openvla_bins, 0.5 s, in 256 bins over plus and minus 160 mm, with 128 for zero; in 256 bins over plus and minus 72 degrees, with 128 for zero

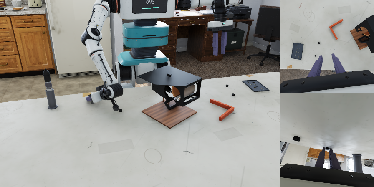R -272 26 1325, -60 14 79, -72 32 -61, 17. L 431 -224 1326, 7 94 32, -92 19 -35, 40. Base. Camera 659, 0 -88 -47

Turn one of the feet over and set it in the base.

128 123 125 126 128 126 28 128 128 128 128 128 128 79 128 128 128
